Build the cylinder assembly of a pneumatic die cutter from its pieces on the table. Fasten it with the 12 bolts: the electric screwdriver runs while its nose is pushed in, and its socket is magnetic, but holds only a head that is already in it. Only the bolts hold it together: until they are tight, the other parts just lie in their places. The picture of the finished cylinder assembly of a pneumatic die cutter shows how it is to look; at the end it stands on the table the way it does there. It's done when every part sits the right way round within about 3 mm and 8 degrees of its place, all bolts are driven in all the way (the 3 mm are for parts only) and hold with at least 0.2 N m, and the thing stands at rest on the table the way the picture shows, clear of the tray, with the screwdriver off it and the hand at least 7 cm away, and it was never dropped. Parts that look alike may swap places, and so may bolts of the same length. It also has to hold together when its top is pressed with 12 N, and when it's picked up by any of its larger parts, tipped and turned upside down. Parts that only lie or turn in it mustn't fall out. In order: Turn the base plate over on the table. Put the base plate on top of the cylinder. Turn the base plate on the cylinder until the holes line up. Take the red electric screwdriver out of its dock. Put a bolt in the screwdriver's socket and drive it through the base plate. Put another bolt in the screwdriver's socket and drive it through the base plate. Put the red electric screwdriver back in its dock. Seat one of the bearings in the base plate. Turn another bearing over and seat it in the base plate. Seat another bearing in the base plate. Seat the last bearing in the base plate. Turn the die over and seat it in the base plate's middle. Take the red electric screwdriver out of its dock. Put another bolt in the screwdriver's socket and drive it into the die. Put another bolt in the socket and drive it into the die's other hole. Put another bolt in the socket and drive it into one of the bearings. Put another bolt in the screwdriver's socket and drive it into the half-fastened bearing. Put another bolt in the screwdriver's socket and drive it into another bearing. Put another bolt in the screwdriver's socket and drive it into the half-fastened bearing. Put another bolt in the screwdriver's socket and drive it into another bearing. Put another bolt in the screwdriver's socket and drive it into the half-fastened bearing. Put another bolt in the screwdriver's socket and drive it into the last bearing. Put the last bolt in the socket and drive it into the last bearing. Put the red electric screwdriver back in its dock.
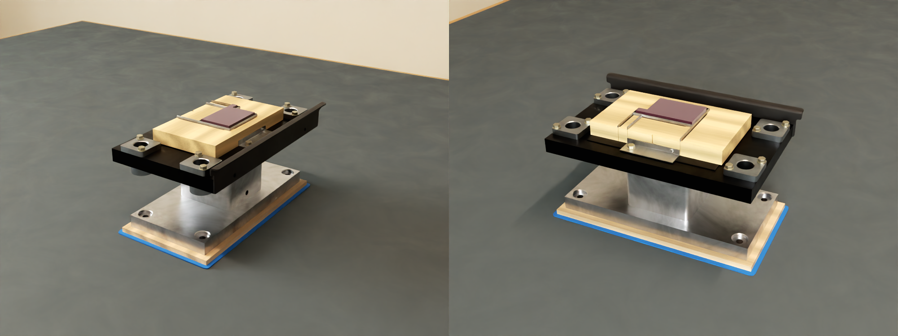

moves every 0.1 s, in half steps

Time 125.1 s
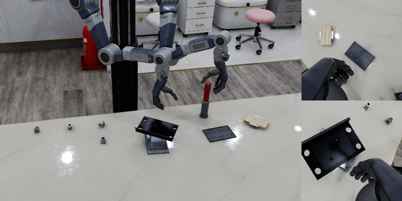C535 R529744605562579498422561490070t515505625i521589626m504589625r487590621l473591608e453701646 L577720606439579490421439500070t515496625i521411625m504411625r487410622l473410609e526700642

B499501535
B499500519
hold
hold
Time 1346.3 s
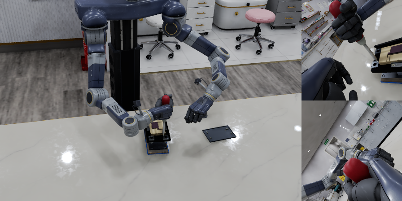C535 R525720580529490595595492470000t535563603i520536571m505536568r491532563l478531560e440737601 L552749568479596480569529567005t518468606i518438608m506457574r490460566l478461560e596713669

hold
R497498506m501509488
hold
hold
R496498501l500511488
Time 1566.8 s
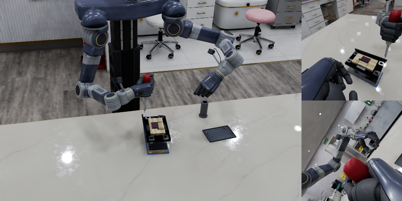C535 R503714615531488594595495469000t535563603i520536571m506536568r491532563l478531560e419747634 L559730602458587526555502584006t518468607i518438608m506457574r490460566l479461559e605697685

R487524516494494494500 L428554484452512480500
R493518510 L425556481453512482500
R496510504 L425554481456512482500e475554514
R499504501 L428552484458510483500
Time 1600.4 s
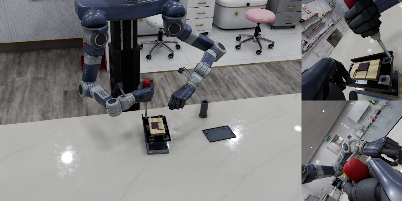C535 R504722616528490595595492471000t535563603i520536571m505536568r491532563l478531560e422749638 L534749594479596480569529567006t518468607i518438608m506457574r490460566l479461559e595716690

R497498500
R497496500m500509488
R497494503r499512492
hold
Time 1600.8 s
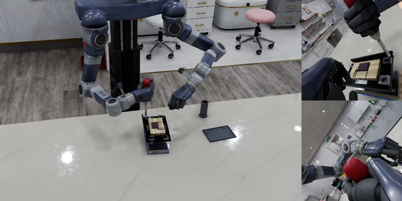C535 R504722616529490595595492471000t535563603i520536571m505536568r491532563l478531560e422749638 L534749594479596480569529567006t518468607i518438608m506457574r490460566l479461559e595716690

hold
hold
hold
hold
R499498501m501509488
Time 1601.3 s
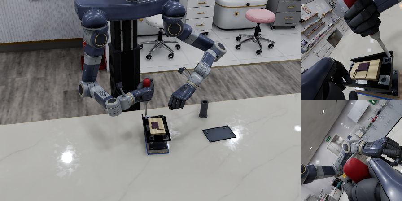C535 R504722616529490595595492471000t535563603i520536571m505536568r491532563l478531560e422749638 L534749594479596480569529567006t518468607i518438608m506457574r490460566l479461559e595716690

R499498501501500501500
hold
hold
hold
Rm500509488
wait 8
Rr498511491
hold
hold
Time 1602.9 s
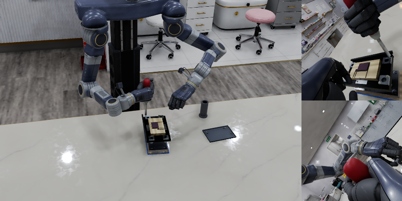C535 R504722616528489595595492471000t535563603i520536571m506536568r490532563l478531560e422748638 L534749594479596480569529567006t518468607i518438608m506457574r490460566l479461559e595716690

hold
hold
hold
hold
Rr499512492
hold
hold
hold
hold
hold
hold
Rm499509488
hold
hold
Rm500509488r499511491
hold
hold
hold
hold
hold
hold
Rm501509488r500512492
hold
hold
Rl500509488
hold
hold
Rm500509488r498511492
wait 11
Rl501509489
hold
hold
hold
hold
hold
hold
Rr499511491
Rm499509488l500509489
hold
hold
R497498500m500509488
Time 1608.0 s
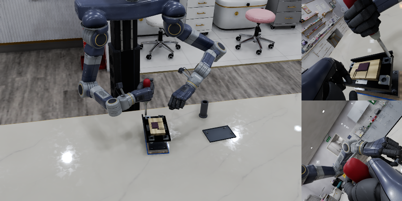C535 R504722616528489595595492471000t535563603i520536571m505536568r491532563l478531560e422748638 L534749594479596480569529567006t518468607i518438608m506457574r490460566l479461559e595716690

R499500499
R500502500
hold
R501500501
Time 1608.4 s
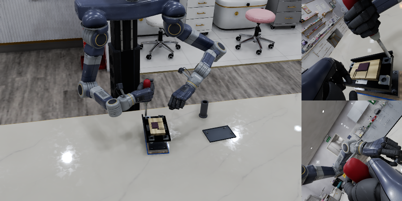C535 R504722616528489595595493471000t535563603i520536571m505536568r491532563l478531560e422748637 L534749594479596480569529567006t518468607i518438608m506457574r490460566l479461559e595716690

Rr500512492
R499498504
hold
R497496506499500499500m501509488
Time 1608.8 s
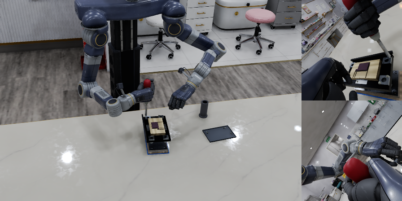C535 R504722616529489595595493470000t535563603i520536571m505536568r491533563l478531560e422748637 L534749594479596480569529567006t518468607i518438608m506457574r490460566l479461559e595716690

R496498504
R494500500r499512492
R496500499
Rr498511492
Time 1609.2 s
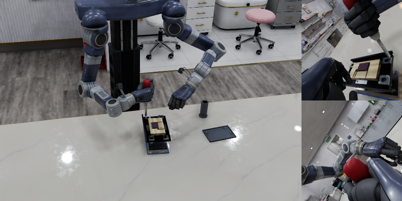C535 R504722616528489595595492471000t535563603i520536571m506536568r491533563l478531560e422748637 L534749594479596480569529567006t518468607i518438608m506457574r490460566l479461559e595716690

R500498500m500509488
hold
R499500501
R499500504497500500500
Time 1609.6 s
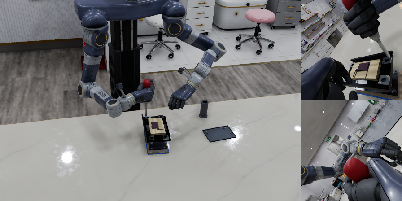C535 R504722615529489595595493471000t535563603i520536571m506536568r491532563l478531560e422748637 L534749594479596480569529567006t518468607i518438608m506457574r490460566l479461559e595716690

hold
R497498503i501509483
hold
R496498501
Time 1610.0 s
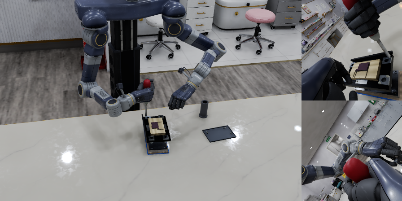C535 R504722616529489595595493471000t535563603i519535571m506536568r491532563l478531560e422748637 L534749594479596480569529567006t518468607i518438608m506457574r490460566l479461559e595716690

hold
R497498503
Ri503510484
R500500503
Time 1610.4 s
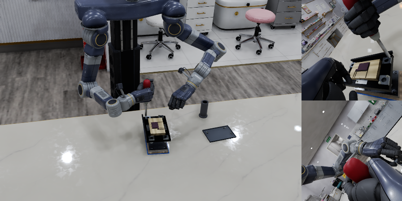C535 R504722616528489595595492471000t535563603i519535571m506536568r491532563l478531560e422748637 L534749594479596480569529567006t518468607i518438608m506457574r490460566l479461559e595716690

hold
Rr499511491
hold
Rm499509488
hold
hold
Rm500509488
hold
hold
Rr499512492
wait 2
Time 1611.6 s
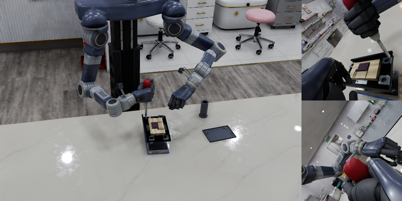C535 R504722616529489595595493471000t535563603i520535571m506536568r491532563l478531560e422748637 L534749594479596480569529567006t518468607i518438608m506457574r490460566l479461559e595716690

hold
Rl501509489
hold
hold
Rm501509488
hold
hold
hold
Rm500509488l500509489
hold
hold
hold
hold
hold
hold
hold
hold
hold
hold
Rm499509488
hold
hold
hold
Rm500509488
hold
hold
hold
hold
Rr498511491
hold
hold
Rm501509488
hold
hold
hold
Rr499512492
Rm500509488
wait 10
Ri502510484r499511491
hold
hold
Rm499509488
hold
hold
hold
Rm500509488r499512492
hold
hold
hold
hold
hold
R497502503
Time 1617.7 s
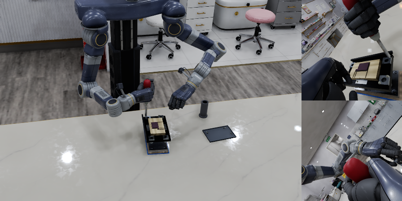C535 R504722616529489595595493471000t535563603i520536571m505536568r491532563l478531560e422748637 L534749594479596480569529567006t518468607i518438608m506457574r490460566l479461559e595716690

R497506503
R500508503m501509488
R500510503
hold
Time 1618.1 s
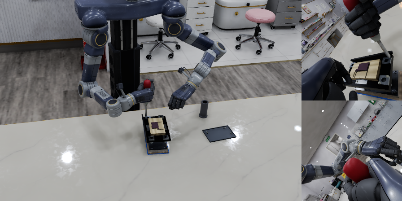C535 R504723616529490595595493471000t535563603i520536571m506536568r491532563l478531560e422748638 L534749594479596480569529567006t518468607i518438608m506457574r490460566l479461559e595716690

R499508501
R499508501
R499508501m500509488
R499508501
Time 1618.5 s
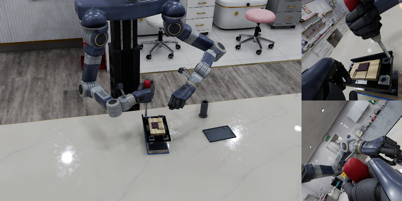C535 R504724616529491595595492471000t535563603i520536571m506536568r491532563l478531560e422749638 L534749594479596480569529567006t518468607i518438608m506457574r490460566l479461559e595716690

hold
hold
hold
Rm499509488
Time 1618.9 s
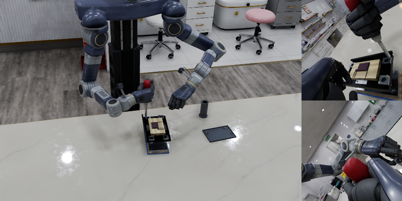C535 R504724617529491595595492471000t535563603i520536571m506536568r491532563l478531560e423749638 L534749594479596480569529567006t518468607i518438608m506457574r490460566l479461559e595716690

R499508499e544506527
hold
R500510500
hold
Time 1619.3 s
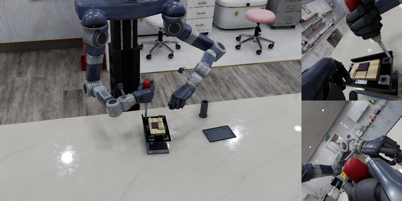C535 R504724617529491595595492471000t535563603i520536571m505536568r491532563l478531560e428749641 L534749594479596480569529567006t518468607i518438608m506457574r490460566l479461559e595716690

R499510499
hold
hold
Rm500509488
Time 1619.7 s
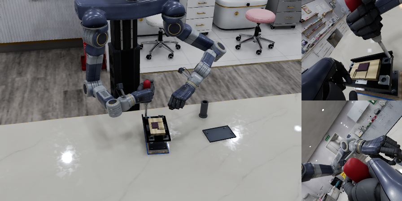C535 R504724617529492595595492471000t535563603i520536571m505536568r491533563l478531560e428749641 L534749594479596480569529567006t518468607i518438608m506457574r490460566l479461559e595716690

hold
Rr498511491
hold
hold
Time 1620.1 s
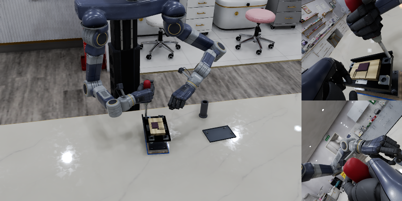C535 R504724617529492595595492471000t535563603i520536571m505536568r491532563l478531560e428749641 L534749594479596480569529567006t518468607i518438608m506457574r490460566l479461559e595716690

hold
hold
hold
R499508499
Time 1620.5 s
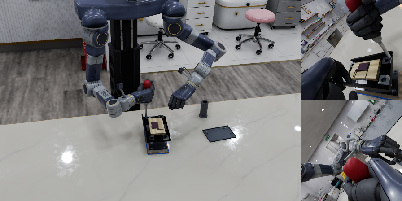C535 R504724617529491595595492471000t535563603i520536571m505536568r491532563l478531560e428749641 L534749594479596480569529567006t518468607i518438608m506457574r490460566l479461559e595716690

hold
R499510499
hold
hold
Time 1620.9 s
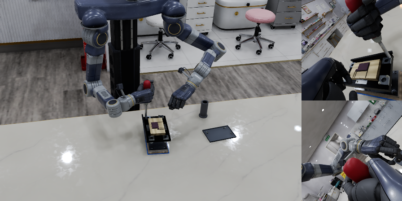C535 R504725617529491595595492471000t535563603i520536571m505536568r491532563l478531560e428749641 L534749594479596480569529567006t518468607i518438608m506457574r490460566l479461559e595716690

Ri503510484
Rr499512492
hold
hold
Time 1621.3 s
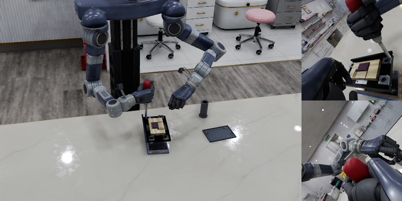C535 R504725617529491595595492471000t535562603i520536571m505536568r491532563l478531560e428749641 L534749594479596480569529567006t518468607i518438608m506457574r490460566l479461559e595716690

R499510499
hold
hold
Ri502510484
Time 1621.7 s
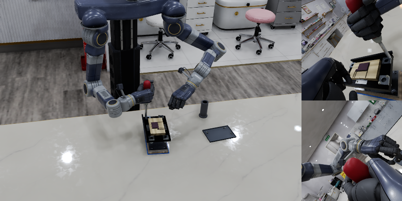C535 R504725617529492595595492471000t535562603i520536571m505536568r491532563l478531560e428749641 L534749594479596480569529567006t518468607i518438608m506457574r490460566l479461559e595716690

hold
hold
Rr499511491
hold
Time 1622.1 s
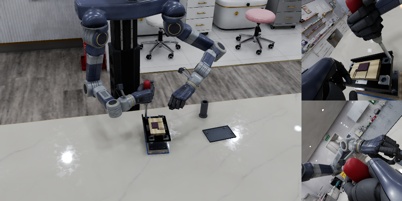C535 R504725617529491595595492471000t535562603i520536571m505536568r491532563l478531560e428749641 L534749594479596480569529567006t518468607i518438608m506457574r490460566l479461559e595716690

hold
R499510499m500509488l500509490
hold
Ri501510484
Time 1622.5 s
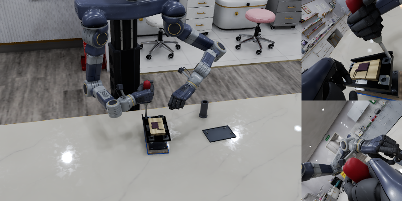C535 R504725617528492596595492471000t535562603i520536571m506536568r491532563l478531560e428749641 L534749594479596480569529567006t518468607i518438608m506457574r490460566l479461559e595716690

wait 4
Rr498512492
Ri503510485
hold
hold
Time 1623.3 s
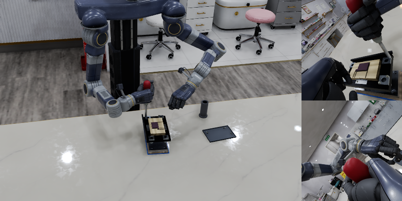C535 R504725617529492595595492471000t535563603i520536571m506536568r491532563l478531560e428749641 L534749594479596480569529567006t518468607i518438608m506457574r490460566l479461559e595716690

hold
hold
Rl500509489
hold
hold
Ri502510484
Rm500509489
hold
hold
hold
Rr499511491
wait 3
Rm500509488 Li500501500
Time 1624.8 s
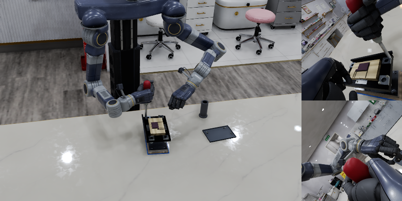C535 R504725617529492595595492471000t535563603i520536571m506536568r491532563l478531560e428749641 L534749594479596480569529567006t518468607i518438608m506457574r490460566l479461559e595716690

Lt500497497i500504505
Lt501493491i499508513
Lt502489481i499511515
Lt503490480i499507511
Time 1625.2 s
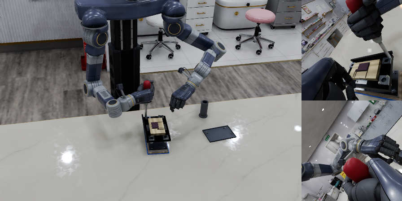C535 R504725617529492595595492471000t535563603i520536571m506536568r491532563l478531560e428749641 L534749594479596480569529567000t519459593i517445624m506457574r490460566l479461559e595716690

Rl500508488 Lt502495487i500508503l499501500
Lt501498492
Lt500500496
Lt500500497
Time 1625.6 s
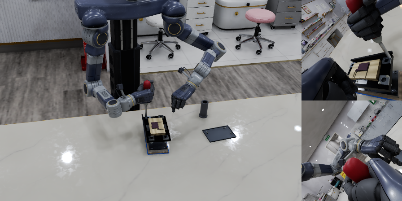C535 R504725617529492595595492471000t535563603i520536571m506536568r491532563l478531560e428749641 L534749594479596480569529567000t521456582i517453624m506457574r490460566l478462559e595716690

hold
Li500499500
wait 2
Rm499509488 L500500500i500498501
Rr499512492l500509489 L508502500i500498501
L520508500501500499500
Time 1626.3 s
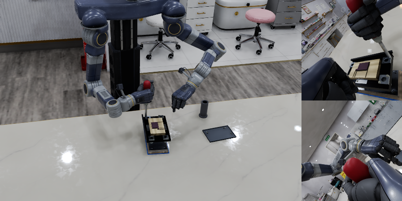C535 R504725617529492595595492471000t535563603i520536571m505536568r491532563l478531560e428749641 L535749594479596480569529567000t521456581i518453624m506457574r490460566l478462559e595716690

L540516503503500497500
L562524503506502494500
Ri502509484r498511492 L575526502506502494500
L581526499507502493500e507488504
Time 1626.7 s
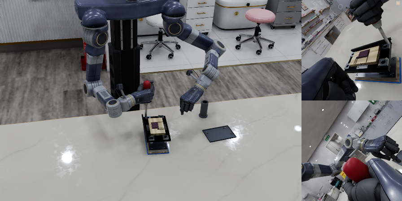C535 R504725617529492595595492471000t535563603i520536571m505536568r491532563l478531560e428749641 L547754595482597483570525567000t521456581i518452625m506457574r490460566l478462559e595715693

Rm500509488 L585528500507500493500
L586530499506500492500
L591532500506502492500e509490492
L592532499507502493500
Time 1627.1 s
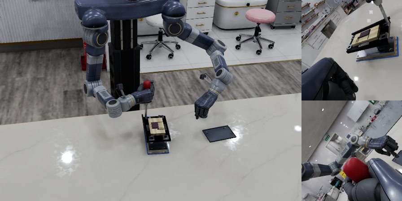C535 R504725617529492595595492471000t535563603i520536571m505536568r491532563l478531560e428749642 L567761595487598488572518567000t521456581i518452625m506457574r490460566l478462559e597713693

L589530502507502493500
L583528502507502493500e510486482
R499510499 L586528502507500490500
L588530500507500490500
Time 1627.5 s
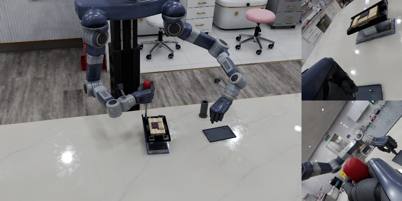C535 R504725617529492595595492471000t535563603i520536571m505536568r491532563l478531560e428749642 L587767595492599493573510567000t521456581i518452625m506457574r490460566l478462559e599711688

L585534500507502493500
L579536500507502493500e509488460
L571534503506500492500
L562528503504500493500
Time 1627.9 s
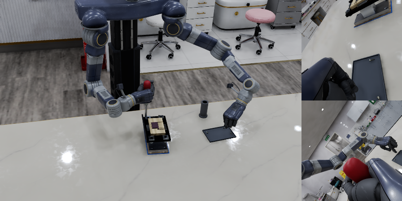C535 R504725617529492595595492471000t535563603i520536571m505536568r491532563l478531560e428750642 L605775595497600498574503567000t521456581i518452625m506457574r490460566l478462559e600709680

L544526502503500494500
Rr499511491 L525524500
Rl501509489 L511518500
L503508500
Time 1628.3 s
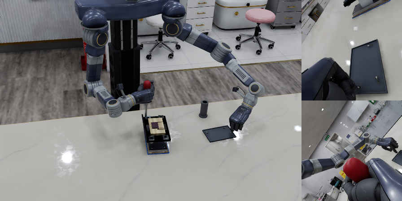C535 R504725617529492595595492471000t535563603i520536571m505536568r491532563l478531560e428750642 L612780596499600499574501567000t521456581i518452625m506457574r490460566l478462559e599710675

Ri503509483 L500502500
hold
hold
Rl499511488
hold
Ri502509483
hold
hold
hold
Rr498512492
hold
hold
Ri501510483
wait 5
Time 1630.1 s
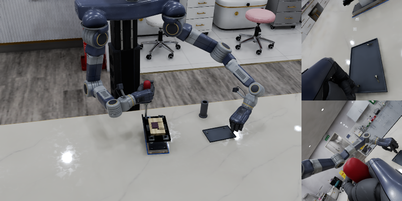C535 R504725617529492595595492471000t535563603i519536571m505536568r491532563l478531560e428750642 L612781596500600499574501567000t521456581i518452625m506457574r490460566l478462559e599710675

Ri503510484
hold
Rr499511492
hold
L499500499
L497500497501500499500
L497502497
hold
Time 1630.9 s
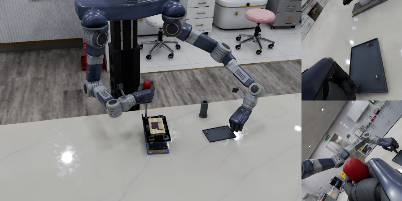C535 R504725617529492595595492471000t535562603i520536571m505536568r491532563l478531560e428750642 L612781595500600500574500567000t521456581i518452625m506457574r490460566l478462559e599710675

L499502501
L500504500
L499504499
hold
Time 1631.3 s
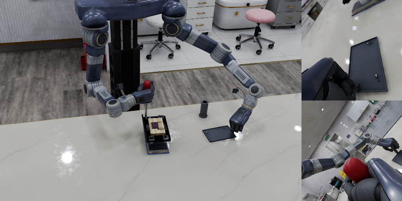C535 R504725617529492595595492471000t535562603i520536571m505536568r491532563l478531560e428750642 L613782595500600500574500567000t521456581i518452625m506457574r490460566l478462559e599710674

L493500499
L490500499
L490498499
Rm500509488r499511491 L490498496
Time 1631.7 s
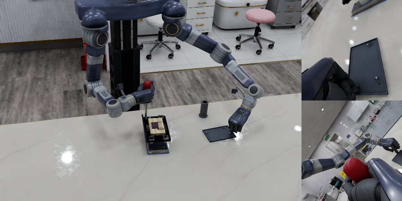C535 R504725617529492595595492471000t535562603i520536571m505536568r491532563l478531560e428750642 L611782595500600500574500567000t521456581i518452625m506457574r490460566l478462559e599710675

L492498494
Rl499510489 L490498493
L490498496
L489500497e501494499
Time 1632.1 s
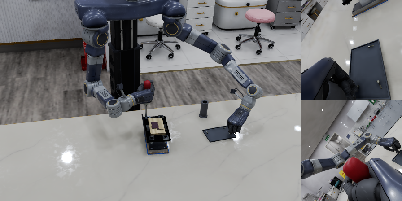C535 R504725617529492595595492471000t535562603i520536571m506536568r491532563l478531560e428750642 L609782594500600500574500567000t521456581i518452625m506457574r490460566l478462559e599711674

L490500499
L490498496
L490500496
L490500496
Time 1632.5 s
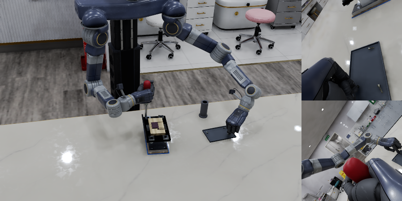C535 R504725617529492595595492471000t535562603i520536571m506536568r491532563l478531560e428749642 L608782593500600500574500567000t521456581i518452625m506457574r490460566l478462559e599710674

L490496496
L492492497
Rr498512492 L496484499500498500500
L500474503500494500500
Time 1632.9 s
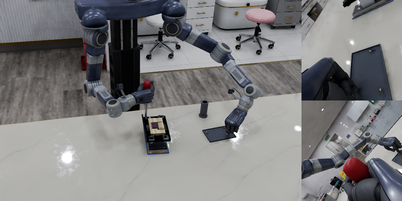C535 R504725617529492595595492471000t535562603i520536571m506536568r491532563l478531560e428749642 L606781592500600500574500567000t521456581i518452625m506457574r490460566l478462559e599710675

L510468510500486500500
Rl500511488 L520468517500476500500
L528474526500468500500
L531480531500462500500e503494557
